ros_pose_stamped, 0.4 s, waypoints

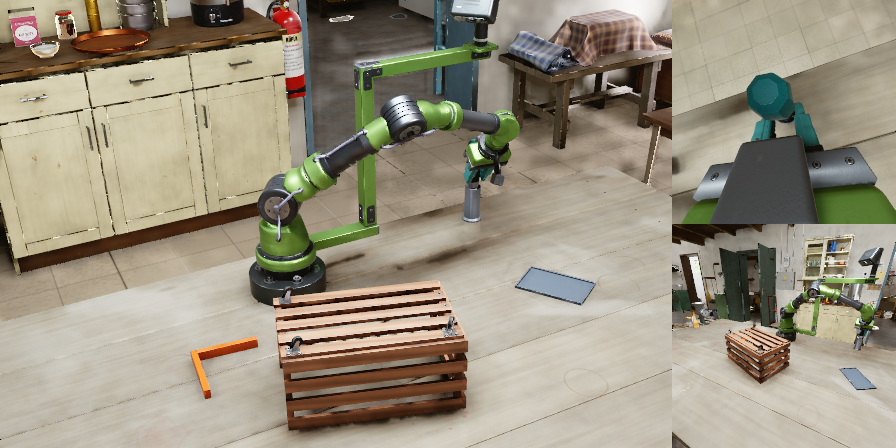R -67 531 125, -60 9 -80, 15 99 0, 29. Camera 1514 -548 981, -81 36 -46, 42 90 -4
pose: {position: {x: -0.0673, y: 0.5309, z: 0.1249}, orientation: {x: -0.071, y: -0.945, z: -0.023, w: 0.318}}
gripper: {position: 0.0292}

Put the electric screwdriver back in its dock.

pose: {position: {x: -0.0682, y: 0.5313, z: 0.1239}, orientation: {x: -0.071, y: -0.945, z: -0.023, w: 0.318}}
gripper: {position: 0.0475}
